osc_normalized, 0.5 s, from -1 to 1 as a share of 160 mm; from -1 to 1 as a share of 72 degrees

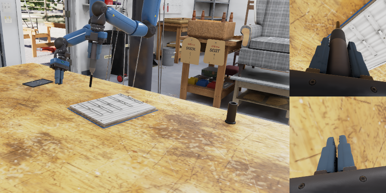R 486 -117 821, 41 35 -84, 91 -13 39, 8. L 448 109 989, 12 -6 -99, -43 90 -11, 31. Base. Camera 1426 1058 1244, -79 -52 -32, -56 83 5

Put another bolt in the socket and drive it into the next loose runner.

[-0.112, -0.753, -0.066, -0.379, 0.100, 0.167, 0.80, -0.204, 0.357, -0.119, 0.056, 0.054, -0.327, 1.00, 0.000, 0.000, 0.000]
